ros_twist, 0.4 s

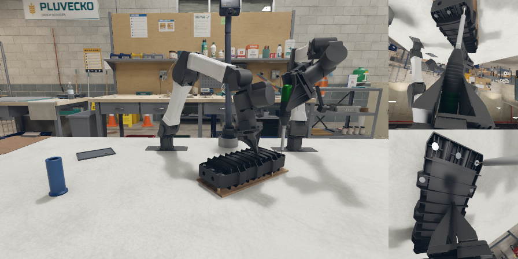R 332 49 86, 14 21 -97, 42 87 25, 2. L 303 147 225, 10 -82 -57, 99 11 2, 35. Camera 1019 -143 312, -97 -3 -22, -3 100 0

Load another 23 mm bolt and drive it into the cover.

right_twist: {linear: {x: 0.000, y: 0.000, z: 0.000}, angular: {x: 0.00, y: 0.00, z: 0.00}}
right_gripper: {position: 0.003}
left_twist: {linear: {x: 0.000, y: 0.000, z: 0.000}, angular: {x: 0.00, y: 0.00, z: 0.00}}
left_gripper: {position: 0.025}
